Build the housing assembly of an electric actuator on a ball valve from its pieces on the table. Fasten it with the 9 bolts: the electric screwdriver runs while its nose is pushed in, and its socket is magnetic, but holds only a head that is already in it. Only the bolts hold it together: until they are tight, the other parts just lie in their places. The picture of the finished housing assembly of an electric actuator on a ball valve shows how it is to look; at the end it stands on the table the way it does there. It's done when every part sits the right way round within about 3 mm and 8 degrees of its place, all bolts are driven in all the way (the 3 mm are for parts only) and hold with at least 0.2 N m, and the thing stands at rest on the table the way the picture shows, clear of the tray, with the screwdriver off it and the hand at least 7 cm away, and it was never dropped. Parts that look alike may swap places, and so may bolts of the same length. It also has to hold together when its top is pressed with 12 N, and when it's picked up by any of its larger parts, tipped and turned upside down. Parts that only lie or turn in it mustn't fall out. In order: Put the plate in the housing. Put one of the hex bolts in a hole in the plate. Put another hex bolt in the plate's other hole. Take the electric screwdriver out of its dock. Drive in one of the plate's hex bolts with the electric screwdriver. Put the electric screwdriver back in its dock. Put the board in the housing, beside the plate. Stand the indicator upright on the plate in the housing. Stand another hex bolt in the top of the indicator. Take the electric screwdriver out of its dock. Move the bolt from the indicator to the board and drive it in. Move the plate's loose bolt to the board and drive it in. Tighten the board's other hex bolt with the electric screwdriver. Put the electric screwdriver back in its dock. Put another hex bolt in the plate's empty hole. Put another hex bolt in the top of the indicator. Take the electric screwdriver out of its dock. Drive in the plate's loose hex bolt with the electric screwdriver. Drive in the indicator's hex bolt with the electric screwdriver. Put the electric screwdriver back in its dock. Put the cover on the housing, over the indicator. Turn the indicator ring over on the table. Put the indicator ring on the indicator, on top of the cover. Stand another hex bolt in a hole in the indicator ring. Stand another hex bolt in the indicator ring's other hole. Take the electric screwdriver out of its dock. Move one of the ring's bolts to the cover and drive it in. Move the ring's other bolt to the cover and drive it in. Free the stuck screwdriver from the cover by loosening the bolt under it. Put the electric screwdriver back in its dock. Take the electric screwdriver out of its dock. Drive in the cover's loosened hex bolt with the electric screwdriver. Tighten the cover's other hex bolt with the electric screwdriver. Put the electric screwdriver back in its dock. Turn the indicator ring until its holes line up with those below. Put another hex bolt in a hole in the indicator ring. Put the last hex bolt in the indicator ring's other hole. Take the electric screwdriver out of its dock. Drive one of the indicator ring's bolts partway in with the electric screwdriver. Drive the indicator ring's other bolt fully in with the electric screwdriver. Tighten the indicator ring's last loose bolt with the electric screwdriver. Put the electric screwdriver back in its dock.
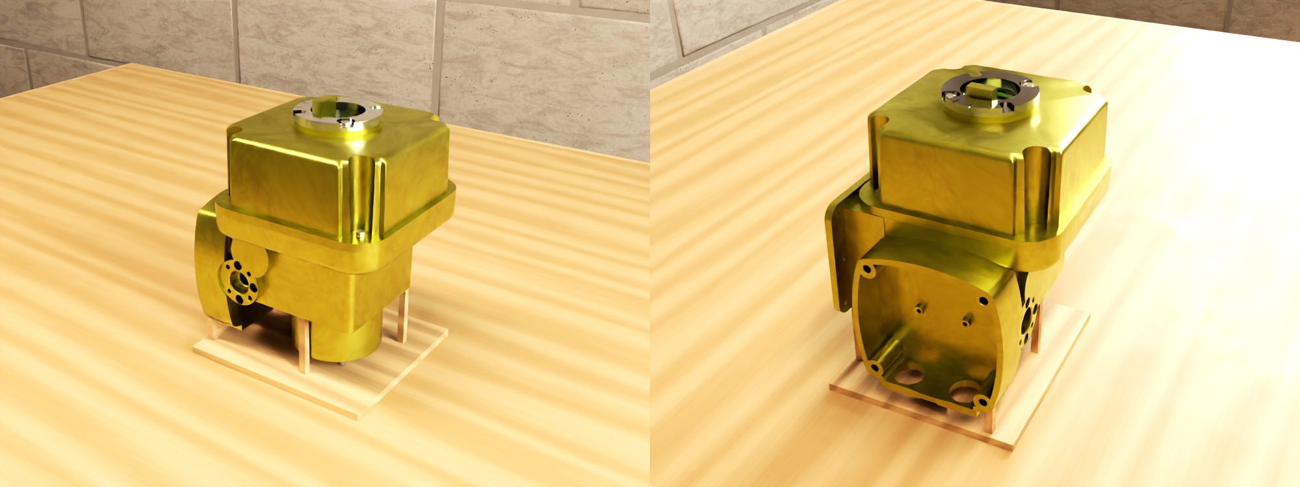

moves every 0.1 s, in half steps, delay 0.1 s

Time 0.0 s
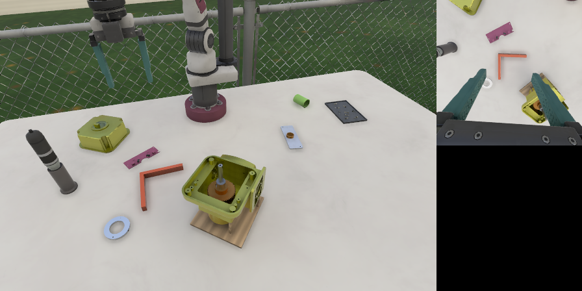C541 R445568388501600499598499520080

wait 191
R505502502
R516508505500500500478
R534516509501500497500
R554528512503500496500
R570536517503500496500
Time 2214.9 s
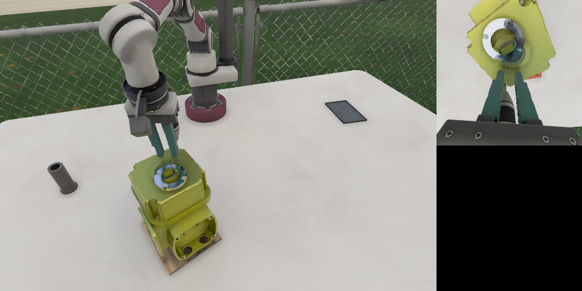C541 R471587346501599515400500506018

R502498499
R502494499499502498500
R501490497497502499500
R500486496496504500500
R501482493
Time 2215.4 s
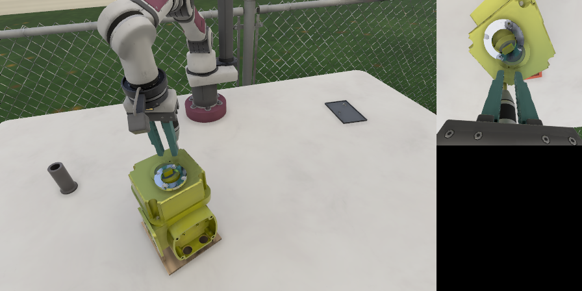C541 R471586345502599514400501507018

R500480491496502500500
R501478488496502500500
R500476487493500499500
R504476486493496499500
R507478487494492501500
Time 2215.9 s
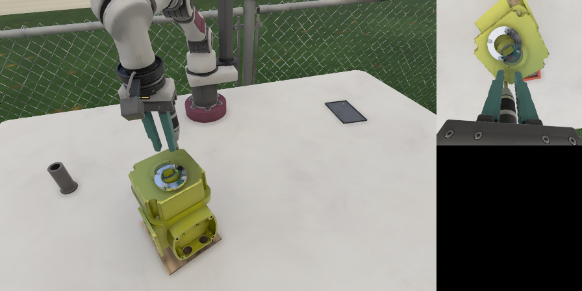C541 R471580342502600509400501507018

R510482490494484501500
R515486494496476500500
R521490500497464499500
R527494504497456499500
R531498506497452499500
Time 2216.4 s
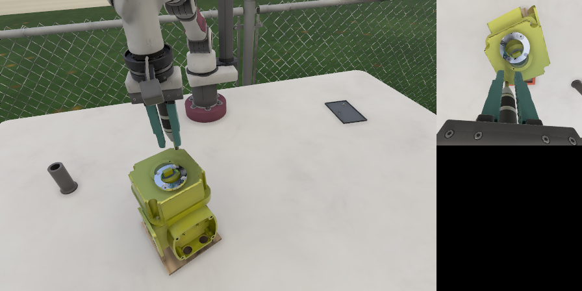C541 R476576341500600505402501481018

R530498509497450499500
R527498513499448498500
R524498514500448500500
R523500517500448500500
R522500520499448498500
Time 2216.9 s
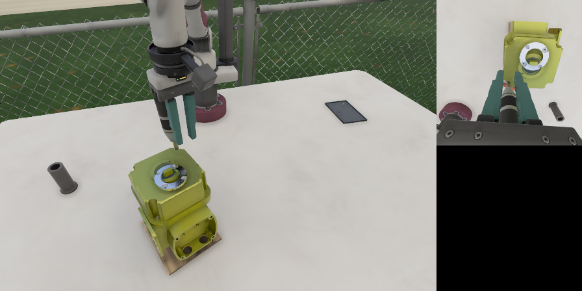C541 R483576344498600503421500439018

R520498521499448498500
R520498521499448498538
R517500523502450499500
R513500527502450499500
R511498528501448497500
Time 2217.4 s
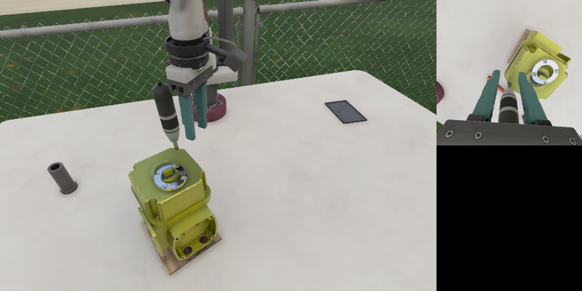C541 R487576350498600501457500410046

R509498529501448497500
R509498529502448499500
R506498528500448500500
R502498529502450499500
R497498529502450499500
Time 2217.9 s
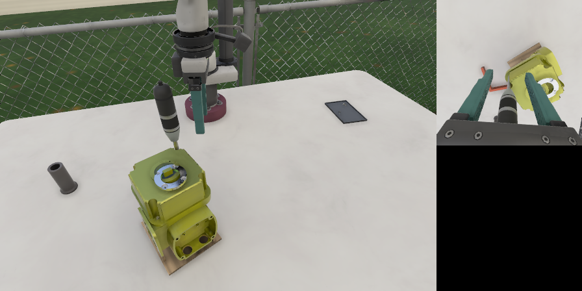C541 R489576358499600500504500400056

R496498530502448499500
R495498528502450499500
R494498526502454499500
R494498523502460499500
R495500516502472499500
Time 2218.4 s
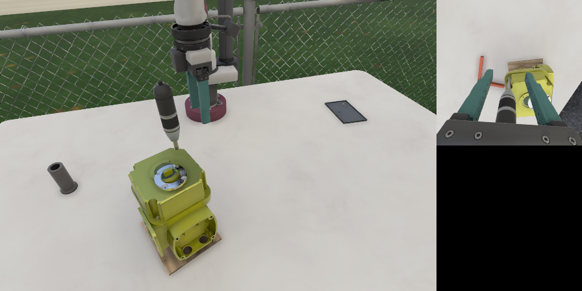C541 R487575365501600500545499411056

R498500508502484499500
R497500504500492500500
R499500503
hold
hold
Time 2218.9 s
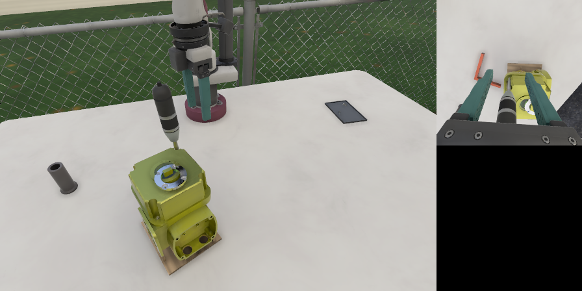C541 R487575366501600499552499415056

hold
hold
hold
hold
hold
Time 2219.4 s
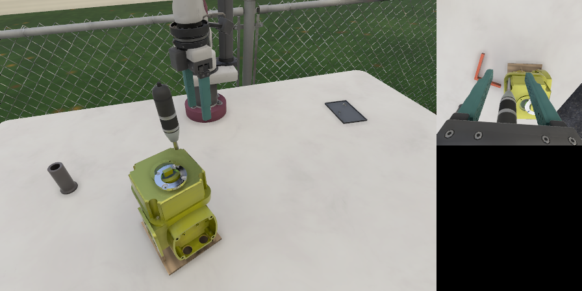C541 R487575366501600500552499415056

hold
hold
hold
R499500498
R496500497
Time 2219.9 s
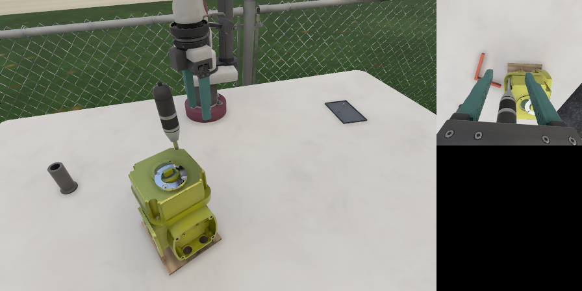C541 R487575366501600500552499415056

R492500493
R488500491501500497500
R485500490
R482500487499500498500
R481500485499500498500
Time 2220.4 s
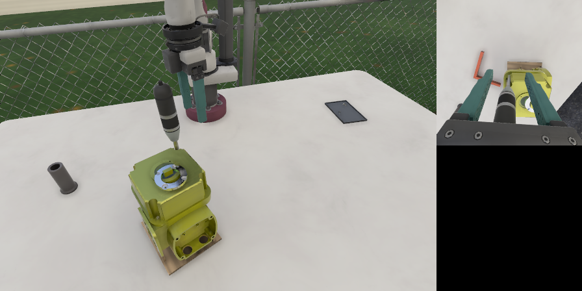C541 R484575363502600500552499415056

R481500485498500496500
R479502486
R481502485
R483500486499500498500
R482500487
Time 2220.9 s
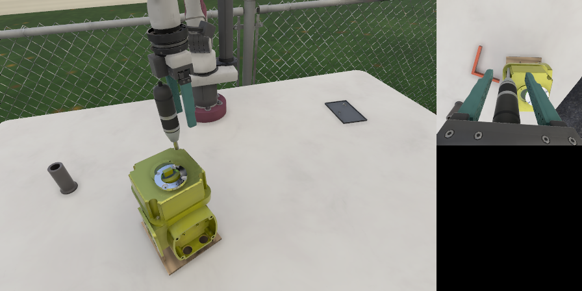C541 R479575360505600499552497415056

R483500489
R485500490
R485500490
R486500491
R487500493
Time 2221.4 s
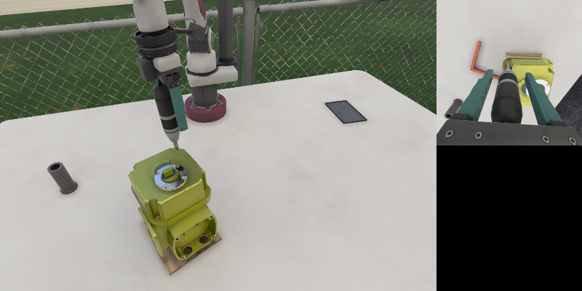C541 R475575357505600499552496415056

R487502493500500500492
R490502494
R493504495
R496506497498500501500
R497506499
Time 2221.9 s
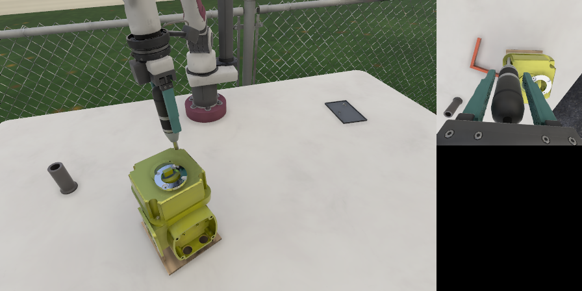C541 R472576356505600499552496415048

R500504500
R500502500
hold
hold
hold
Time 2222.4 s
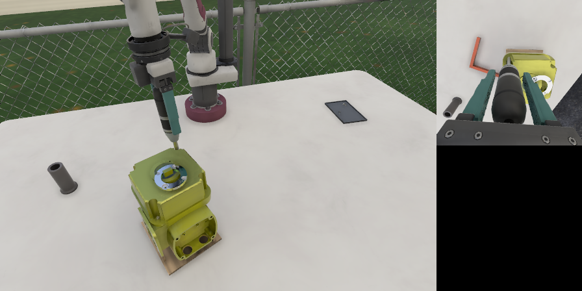C541 R472577356505600498552496415048

hold
hold
hold
hold
hold
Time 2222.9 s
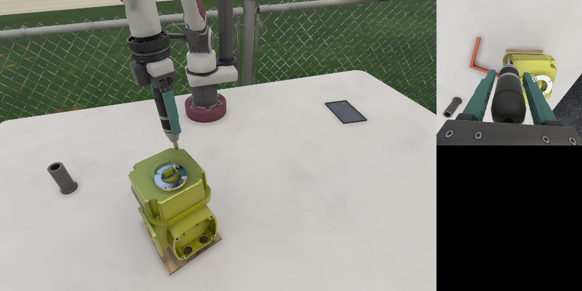C541 R472577356505600498552496415048

hold
hold
hold
R500502500500500500503
hold
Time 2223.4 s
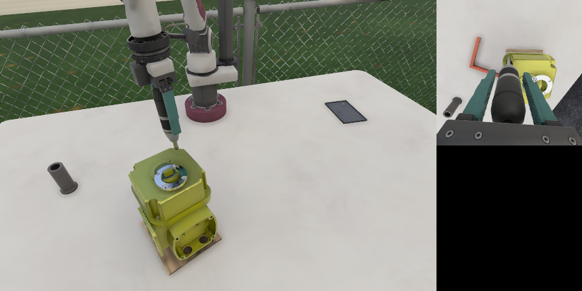C541 R472577356505600498552496415048

R501502502501500497500
R501500502501500497460
R500500500500500500460
R500500500500500500460
R500500500500500500465
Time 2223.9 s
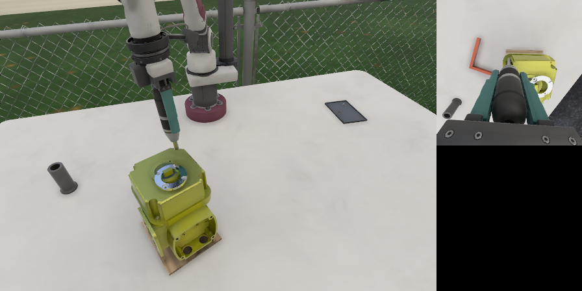C541 R472577356506600499552496415034

hold
hold
hold
hold
hold
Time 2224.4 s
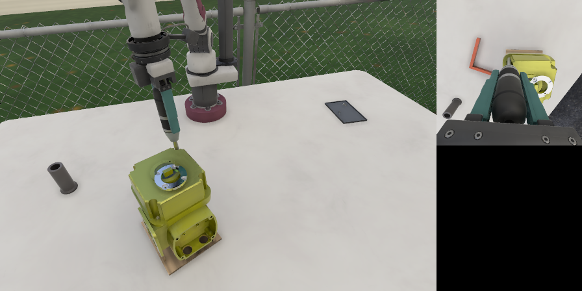C541 R472577356506600498552495415035

hold
hold
hold
hold
hold
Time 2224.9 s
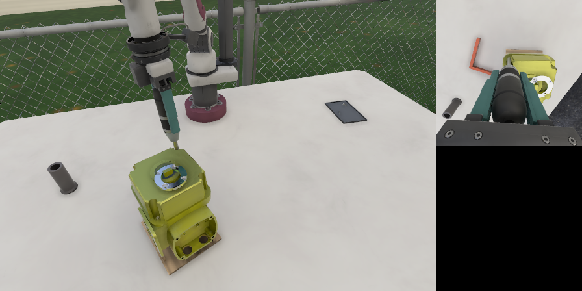C541 R472577356506600498552495415035

hold
hold
hold
hold
hold
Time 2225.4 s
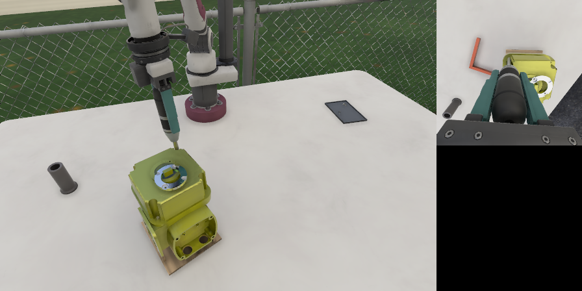C541 R472577356506600498552495415035

hold
hold
hold
hold
hold
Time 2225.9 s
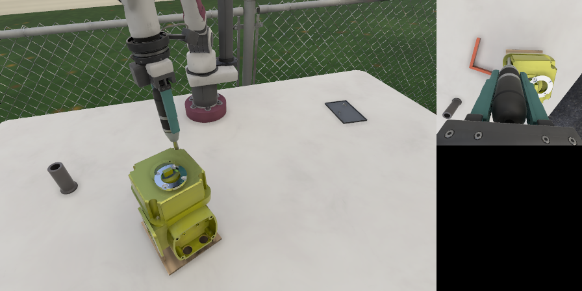C541 R472577356506600498552495415035

hold
R500498500
hold
R502500499
R502498499
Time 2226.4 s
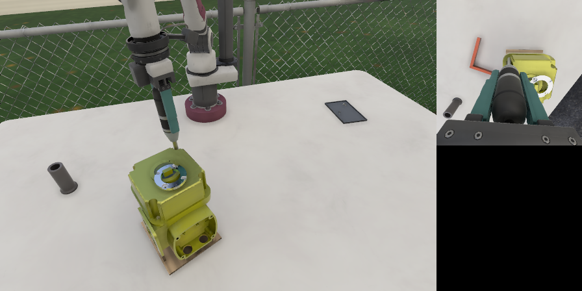C541 R472577356505600498552496415035

hold
hold
hold
hold
hold
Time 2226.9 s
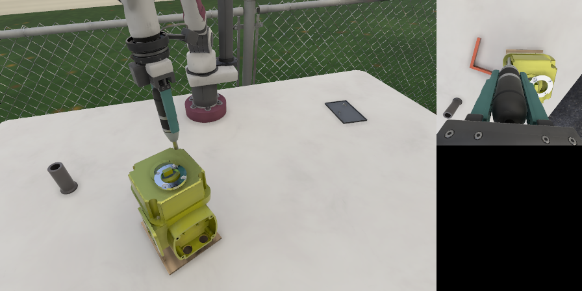C541 R472577356505600498552496415035

hold
hold
hold
hold
hold
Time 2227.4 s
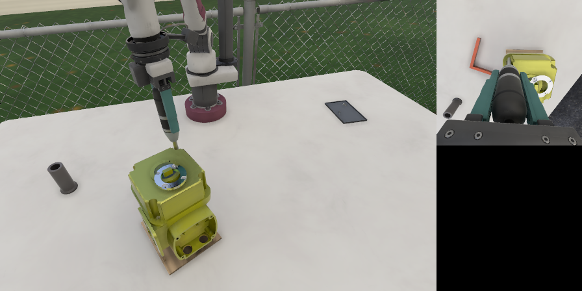C541 R472577356505600499552496415035

hold
hold
hold
hold
hold
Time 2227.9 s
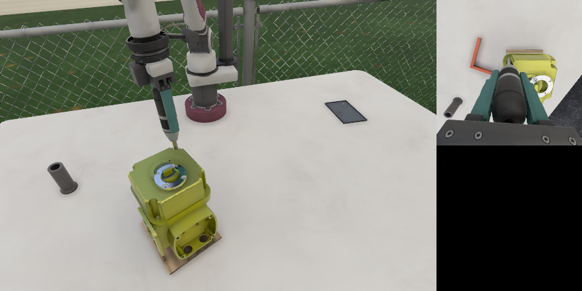C541 R472577356505600499552496415035

hold
hold
hold
hold
hold
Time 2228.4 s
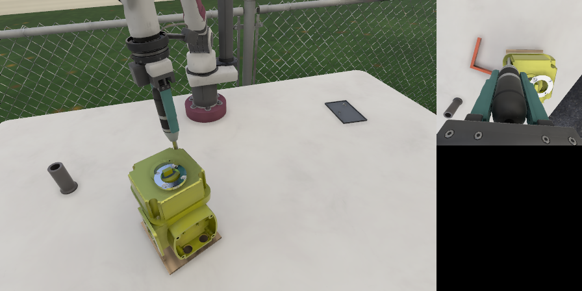C541 R472577356505600499552496415035

hold
hold
hold
hold
hold
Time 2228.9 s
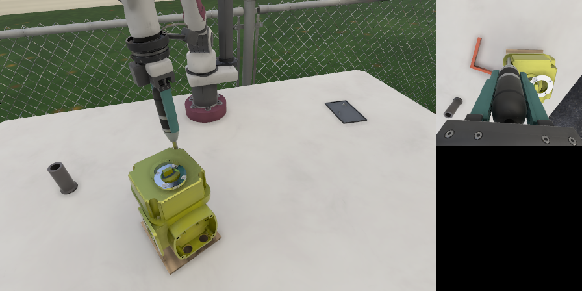C541 R472577356505600499552496415035

hold
hold
hold
hold
hold
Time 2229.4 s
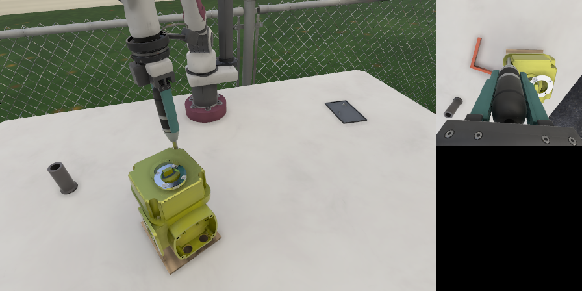C541 R472577356505600499552496415035

hold
hold
hold
hold
hold
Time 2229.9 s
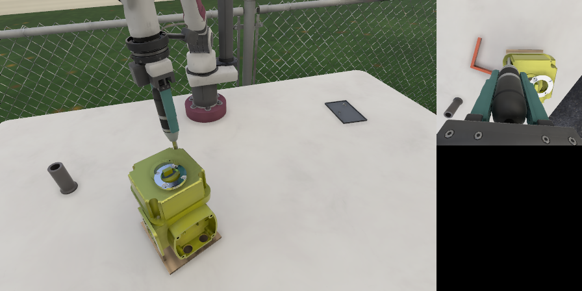C541 R472577356505600499552496415035

hold
hold
hold
hold
hold
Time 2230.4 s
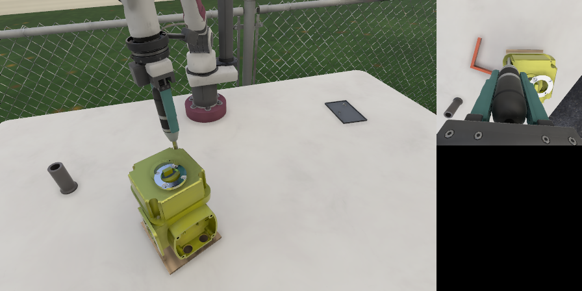C541 R472577356505600499552496415035

hold
hold
hold
hold
hold
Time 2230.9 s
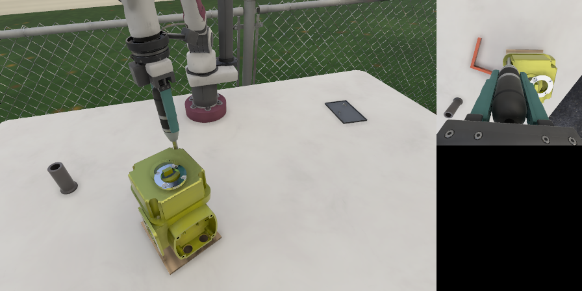C541 R472577356505600499552496415035

hold
hold
R503500496498500496500
hold
hold
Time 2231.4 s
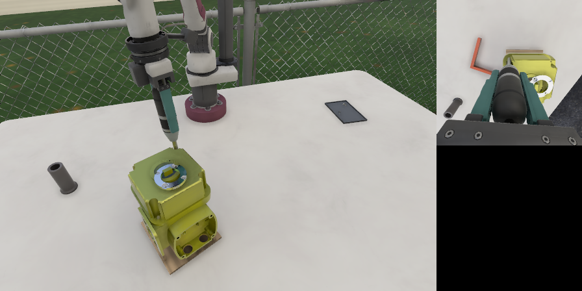C541 R472577356506600499552496415035

hold
hold
hold
hold
hold
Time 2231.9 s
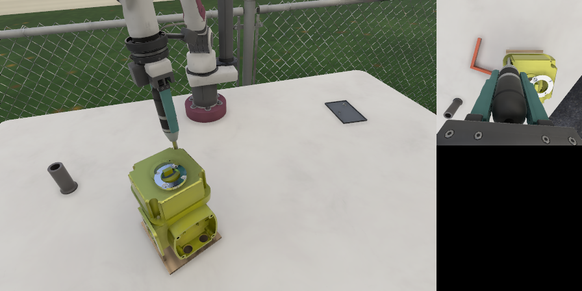C541 R472577356506600499552496415035

hold
hold
hold
hold
hold
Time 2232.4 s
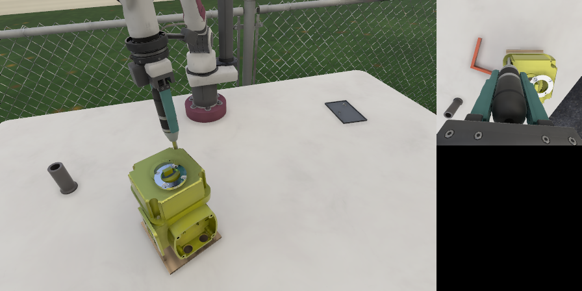C541 R472577356506600499552496415035

hold
hold
hold
hold
R501500497
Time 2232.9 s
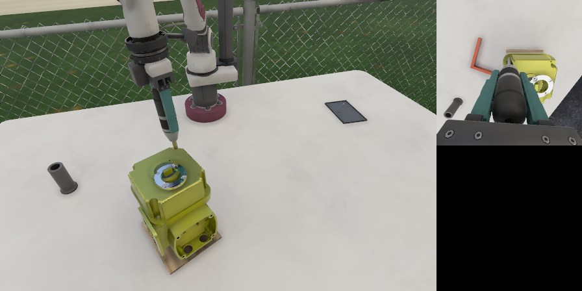C541 R472577356506600499552496415035

R501500497500498496500
R501500497
R503502496501500497500
hold
hold
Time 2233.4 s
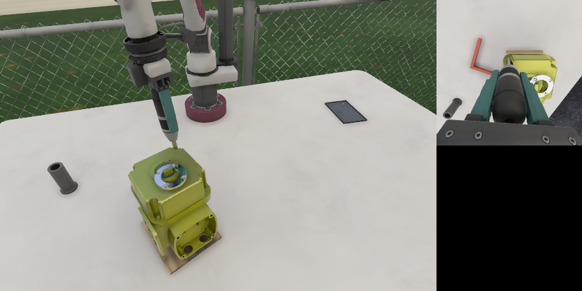C541 R471577356507600500552496415035

R502502499501500497500
hold
hold
hold
hold
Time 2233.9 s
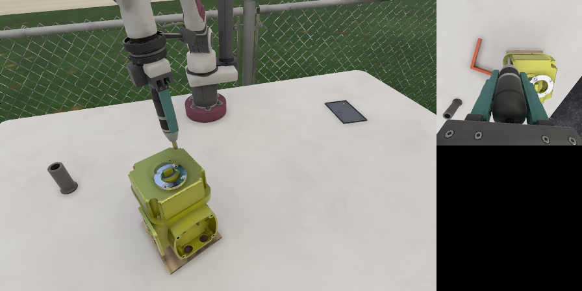C541 R472577356507600500552496415035

hold
hold
hold
hold
hold
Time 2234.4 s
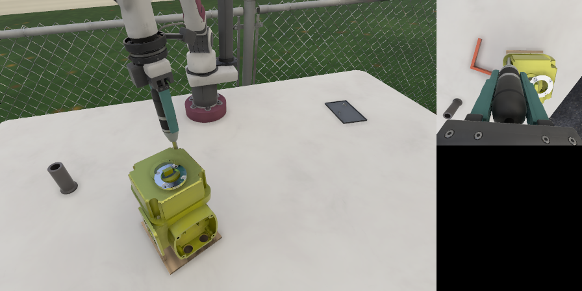C541 R472577356507600500552496415035

hold
hold
hold
hold
R501502497
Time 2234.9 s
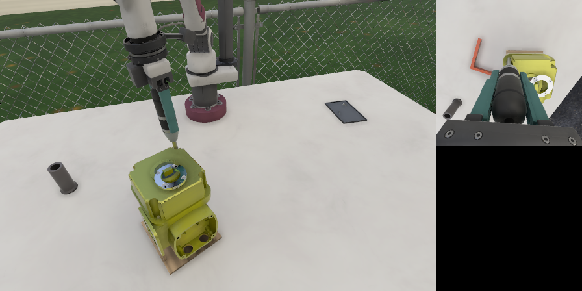C541 R472577356507600500552497415035

R501502497503500496500
R503500496504500498500
R503502496504500498500
R503502496504500498500
hold
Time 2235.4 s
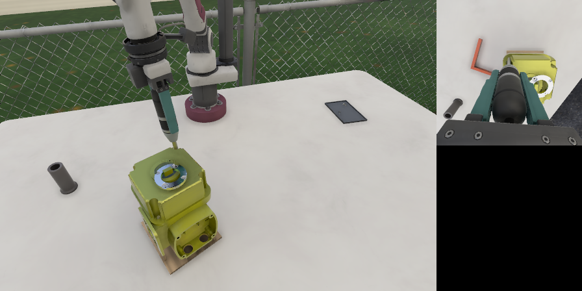C541 R472577355507600502552498415035

hold
hold
hold
hold
hold
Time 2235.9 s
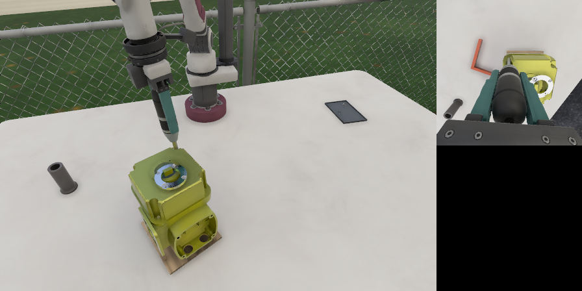C541 R472577355507600502552498415035

hold
hold
hold
hold
hold
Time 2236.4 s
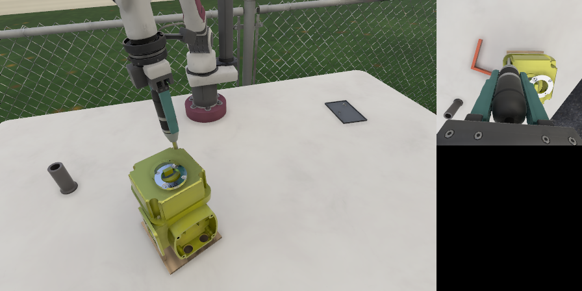C541 R472577355507600502552498415035

hold
hold
hold
hold
hold
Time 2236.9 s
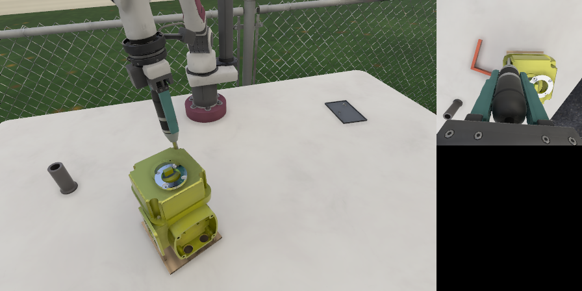C541 R472577355507600502552498415035

R503502496503500501500
R503502496505500502500
R503502496505498502500
R501502497505498502500
hold
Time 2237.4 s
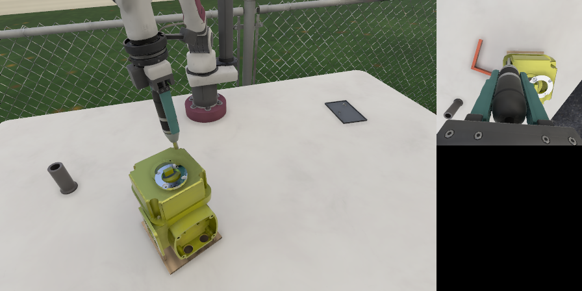C541 R472577355507600503552499415035

hold
R500502500504500503500
hold
hold
hold
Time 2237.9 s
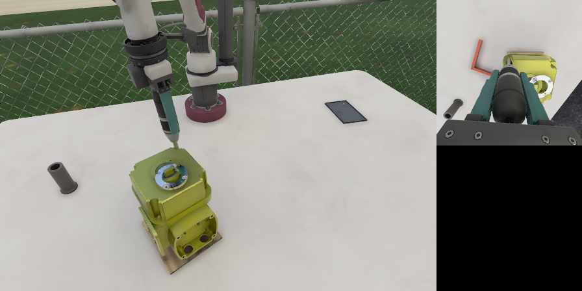C541 R472577355507600503552499415035

R499502498
hold
hold
hold
hold
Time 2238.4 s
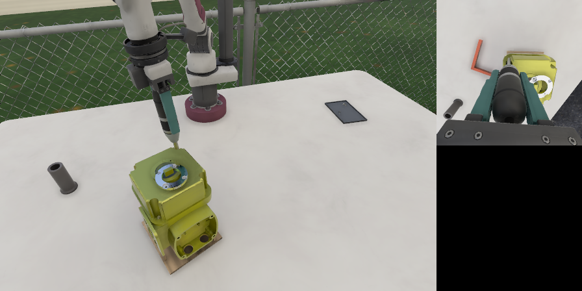C541 R472577355507600503552499415035

hold
hold
hold
hold
R504502498505500502500
